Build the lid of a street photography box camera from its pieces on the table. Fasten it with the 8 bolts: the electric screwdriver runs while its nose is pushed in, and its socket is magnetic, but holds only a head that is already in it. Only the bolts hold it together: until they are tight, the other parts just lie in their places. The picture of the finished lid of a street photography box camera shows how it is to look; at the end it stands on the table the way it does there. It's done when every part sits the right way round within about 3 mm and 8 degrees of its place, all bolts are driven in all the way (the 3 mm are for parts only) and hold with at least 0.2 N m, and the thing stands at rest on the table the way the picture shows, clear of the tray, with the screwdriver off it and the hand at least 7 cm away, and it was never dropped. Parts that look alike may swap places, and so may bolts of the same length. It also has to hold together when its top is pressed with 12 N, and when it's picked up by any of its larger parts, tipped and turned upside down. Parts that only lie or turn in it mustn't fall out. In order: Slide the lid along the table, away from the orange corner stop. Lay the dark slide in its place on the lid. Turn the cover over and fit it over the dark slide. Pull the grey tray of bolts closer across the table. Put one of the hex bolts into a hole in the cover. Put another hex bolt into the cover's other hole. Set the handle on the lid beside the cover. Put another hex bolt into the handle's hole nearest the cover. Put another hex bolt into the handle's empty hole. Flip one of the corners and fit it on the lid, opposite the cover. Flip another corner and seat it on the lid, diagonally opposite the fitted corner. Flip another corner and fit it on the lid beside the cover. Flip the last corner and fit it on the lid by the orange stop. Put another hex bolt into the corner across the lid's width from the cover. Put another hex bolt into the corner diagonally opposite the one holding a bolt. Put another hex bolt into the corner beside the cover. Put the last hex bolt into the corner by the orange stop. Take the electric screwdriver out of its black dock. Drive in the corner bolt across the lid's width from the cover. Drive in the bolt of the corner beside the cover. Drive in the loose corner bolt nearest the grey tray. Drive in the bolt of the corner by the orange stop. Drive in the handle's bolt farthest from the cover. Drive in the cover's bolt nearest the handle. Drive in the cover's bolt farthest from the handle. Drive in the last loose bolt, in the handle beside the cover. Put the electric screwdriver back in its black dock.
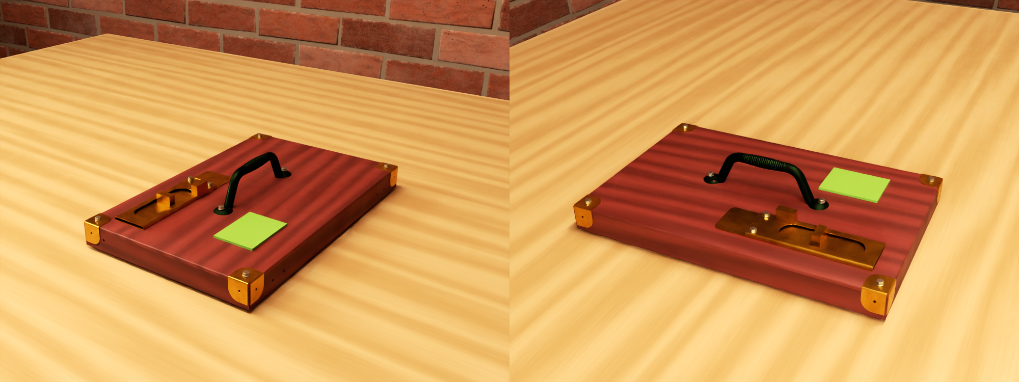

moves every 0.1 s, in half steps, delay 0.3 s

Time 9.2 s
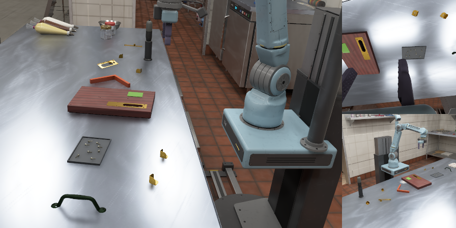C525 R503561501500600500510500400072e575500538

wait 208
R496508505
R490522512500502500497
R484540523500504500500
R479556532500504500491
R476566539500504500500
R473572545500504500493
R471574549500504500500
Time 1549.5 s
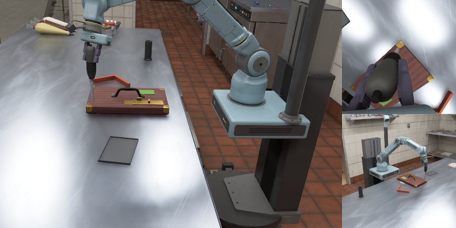C525 R434594552486594469409500541033e520530580

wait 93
R500498500497500503500
R500498503495500503500
R499498504495500503500
R499500504495500503500
R500500503493500505500
R501500506493500505500
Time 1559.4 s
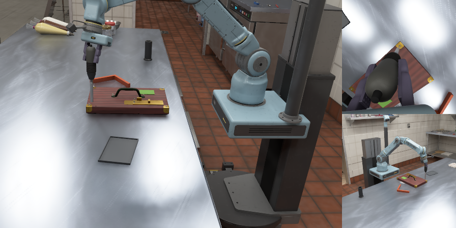C525 R434594552484593467409499541033e521529581

R501500506495500503500
R500502503496500502500
hold
hold
hold
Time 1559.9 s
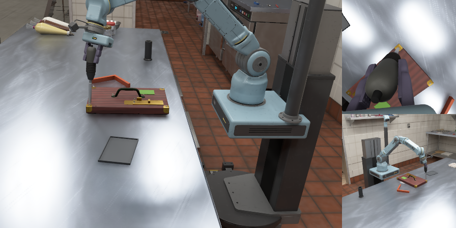C525 R433594553480591463409497542033e522528583

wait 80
R499502502
R499508502
R499510502
R500512500
R500514500
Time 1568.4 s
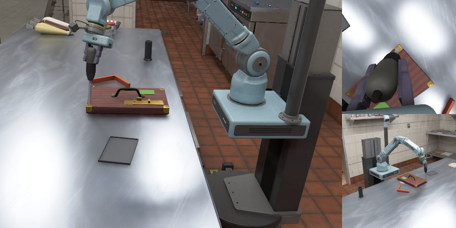C525 R433595553480590462409497542033e522528584

hold
hold
R500508500
R500510500
R500512500
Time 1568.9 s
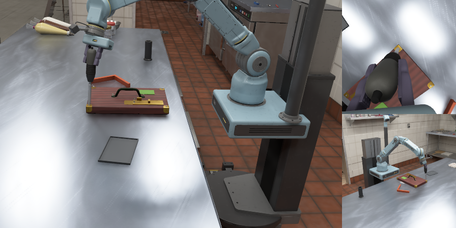C525 R433596553480590461409497542033e521528584

R500510497
R498510493505500497500
R496512489509500495500
R494512488509500495500
R494512488509500495500
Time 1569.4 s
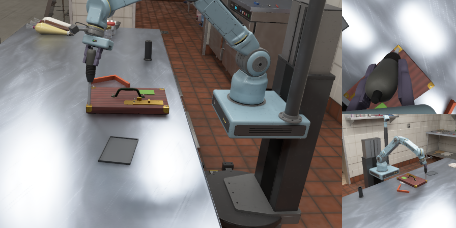C525 R433597553480590461409497542033e521528584

R494512488508500494500
R496514492
hold
hold
R500512497501500498500
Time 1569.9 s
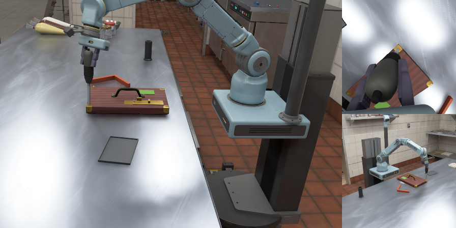C525 R431597550484594469409498541033e519532579

hold
R501512498
hold
hold
hold
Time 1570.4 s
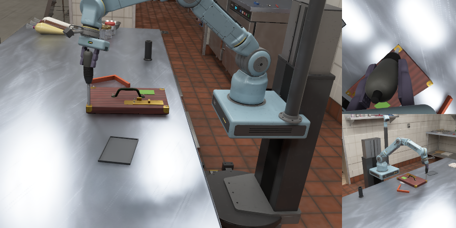C525 R431597550484594469409498541033e518533579

R501512498
hold
hold
R500514500
hold
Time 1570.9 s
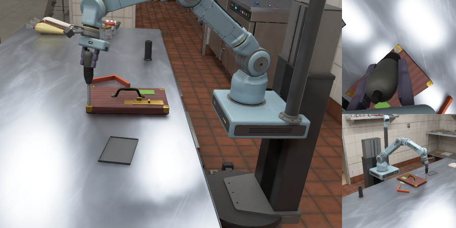C525 R432598550483594469409498541033e518533579

hold
hold
hold
hold
hold
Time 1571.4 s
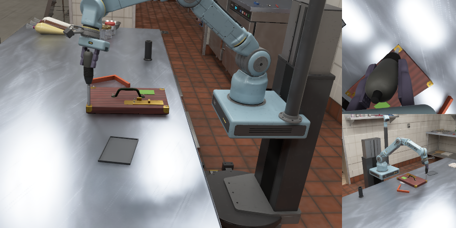C525 R431598550484594469409498541033e518533579

hold
hold
R501512498
hold
R501514498
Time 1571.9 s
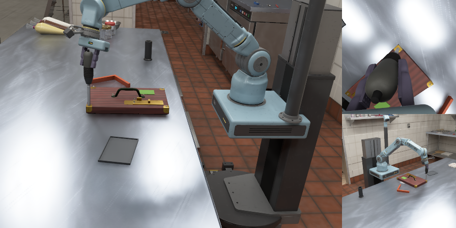C525 R431598550484594469409498541033e518533579

hold
hold
hold
hold
hold
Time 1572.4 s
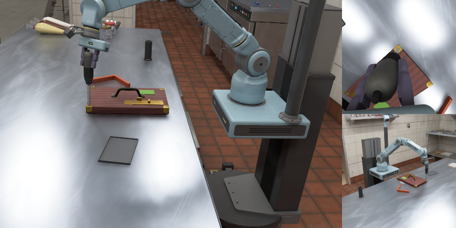C525 R432598550484594469409498540033e518533579

hold
hold
hold
hold
hold
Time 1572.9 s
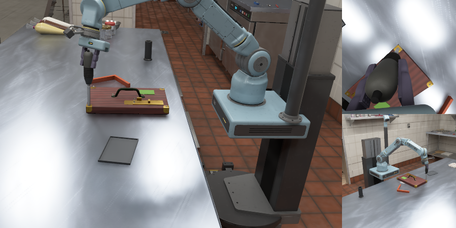C525 R431598550483594469409498541033e518533579

hold
hold
hold
hold
hold
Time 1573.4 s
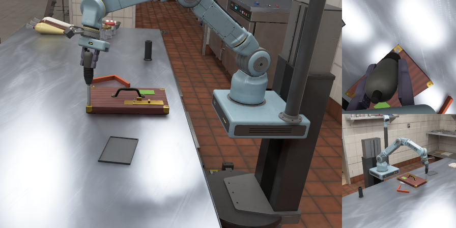C525 R432598550483594469409498541033e518533579

hold
hold
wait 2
Re503510471
hold
R500512497
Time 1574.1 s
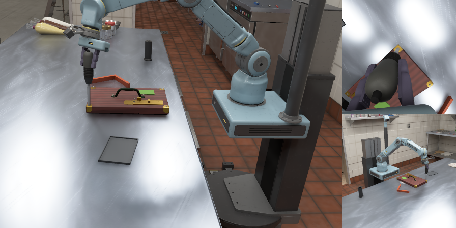C525 R432598550483594469409498541033e518533579

hold
hold
hold
R501512498
hold
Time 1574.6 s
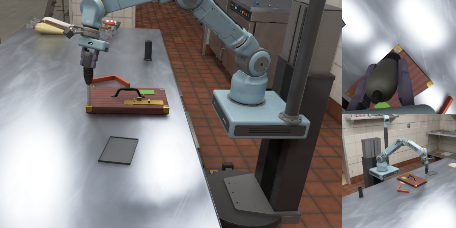C525 R431598550484594469409498541033e519534576

hold
hold
hold
hold
hold
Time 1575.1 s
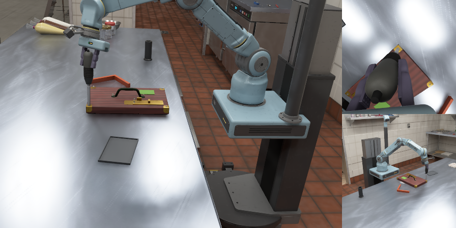C525 R431598550484594469409498541033e519534576

hold
hold
hold
hold
hold
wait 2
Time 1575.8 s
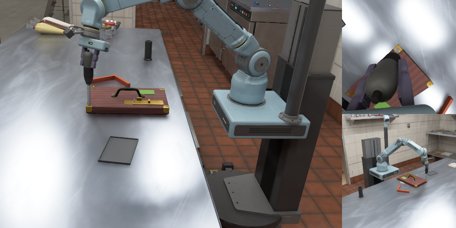C525 R431598550484594469409498541033e519534576

hold
hold
hold
hold
hold
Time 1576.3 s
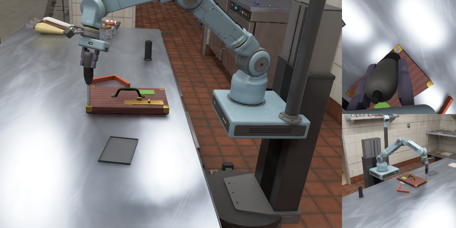C525 R431598550484594469409498541033e519534576

hold
hold
hold
hold
hold
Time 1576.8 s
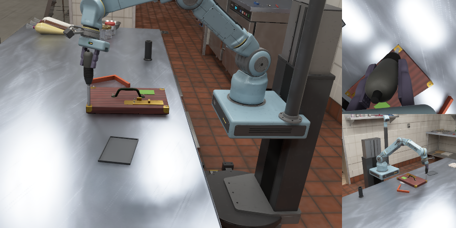C525 R431598550484594469409498541033e519534576

hold
hold
hold
hold
hold
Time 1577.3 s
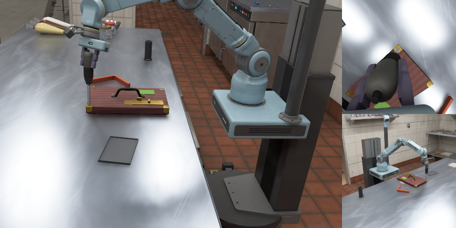C525 R431598550484594469409498541033e519534576

hold
hold
hold
hold
hold
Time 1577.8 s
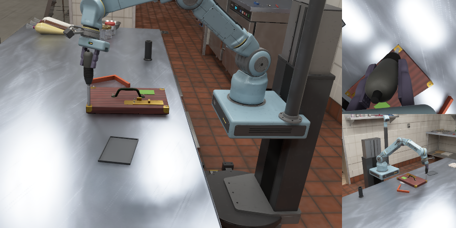C525 R431598550484594469409498541033e519534576

hold
hold
hold
hold
hold
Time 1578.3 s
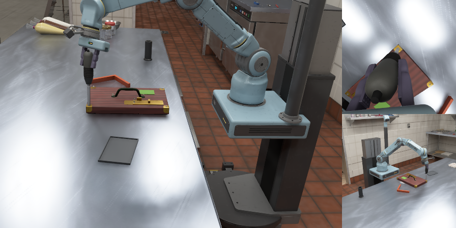C525 R431598550484594469409498541033e519534576

hold
hold
hold
hold
hold
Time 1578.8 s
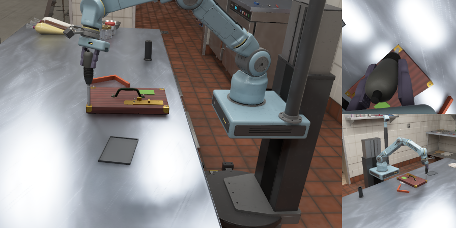C525 R431598550484594469409498541033e519534576

hold
hold
hold
hold
hold
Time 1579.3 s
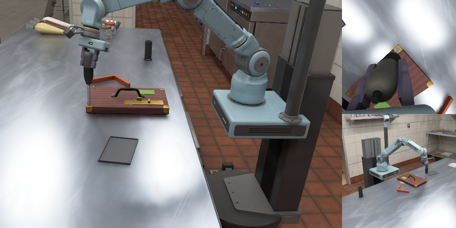C525 R431598550484594469409498541033e519534576

hold
hold
hold
hold
hold
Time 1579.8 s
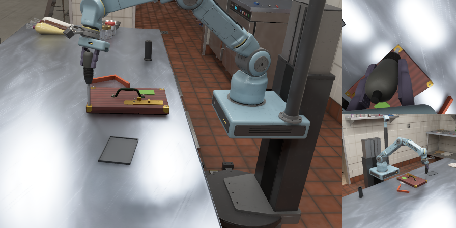C525 R431598550484594469409498541033e519534576

hold
R500506500
R500502503497500497500
R498504512491502498500
R498508519488502498500
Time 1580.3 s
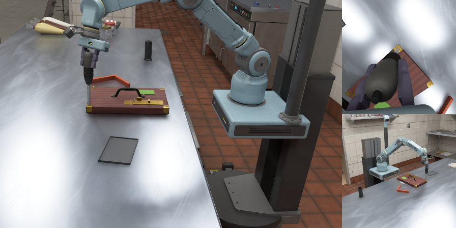C525 R431598550484594469409498541033e519534576

R498508522487500497500
R496508520487500497500
R497510523485502496500
R498510522487500497500
R498510519487500497500
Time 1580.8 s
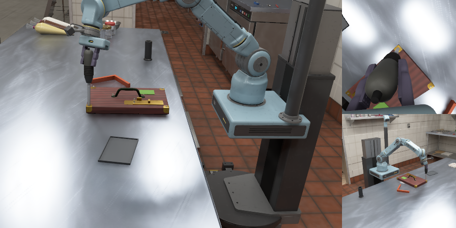C525 R431598553485591461409502541033e518533581

R498512519487502497500
R498514519487500497500
R499512520486500499500
R498514519486500499500
R499514517487500497500
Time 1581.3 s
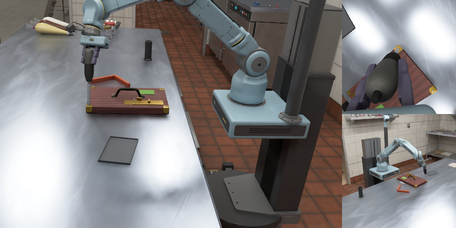C525 R430599559486584448409510541033e516533589

R499514514488500498500
R500512513488500498500
R500512510490500497500
R499512507491500498500
R501508506493500499500
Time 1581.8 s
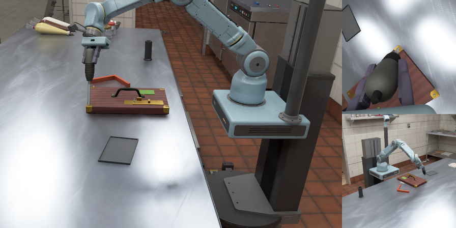C525 R430600564487576436409517539033e513535596

R500502503496500499500
R500496500
R501488498
R500476500498498499500
R501466506498500499500
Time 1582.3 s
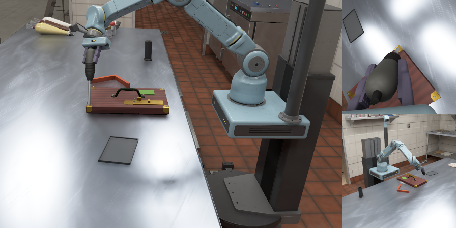C525 R430601567488571430410521537033e512536601

R499460520508500499500
R500456538518500500500
R498460560528502500500
R497470577533502501500
R497480586534500502500
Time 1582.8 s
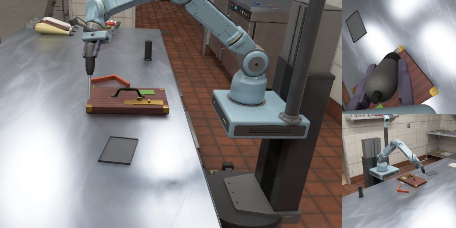C525 R430595569488573432410520538033e514534600

R497494586534498502500
R500510570532498505500
R501522550525498505500
R500528526514498501500
R498528509
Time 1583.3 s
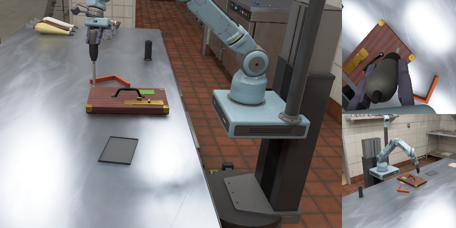C525 R429588589487589457409507542033e516532601

R500518500
hold
R502500501500500500500
hold
R500498500
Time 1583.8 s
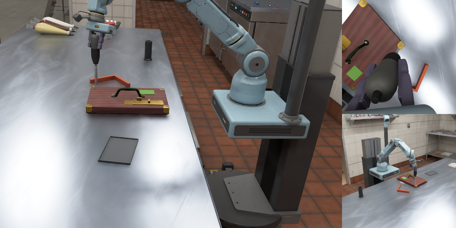C525 R429594596486594468409500541033e516532600

hold
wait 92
R503498497502500501500
R503498493505500504500
R503496490506500508500
R503496487506500508500
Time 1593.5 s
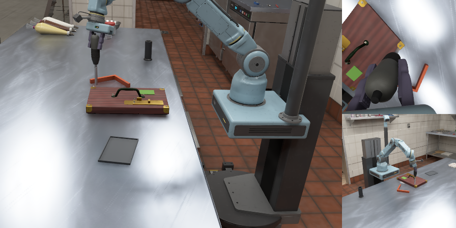C525 R429594596486594468409500541033e516532600

R503496487506500505500
R503498487506500505500
R502500491505500507500
R502500494505500504500
R500500497
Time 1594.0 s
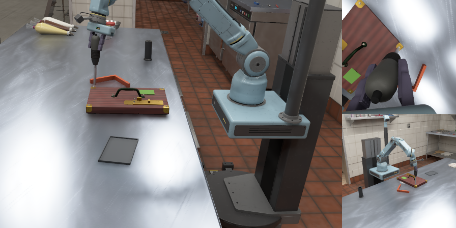C525 R430594593481594473409493541033e519529596

hold
hold
hold
hold
hold
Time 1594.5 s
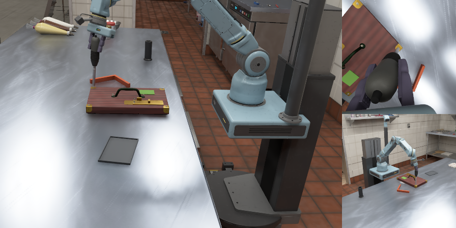C525 R430595592478595476409489541033e520528594

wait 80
R500502500
R499506502
R499510502
R500512500
R500514500
R500512500500500500500
hold
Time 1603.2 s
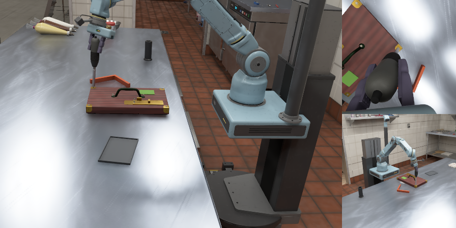C525 R429596592478595476409489541033e519528594

R500508500
R500510500
R500510500
R499510502
R496512505495500493500
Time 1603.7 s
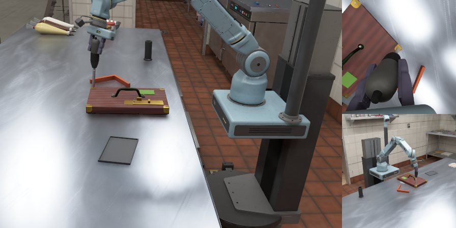C525 R429597592477594476409488541033e519528594

R491512508492500491500
R488512511490500490500
R490512510492500488500
R490512510492500491500
R494514508495500493500
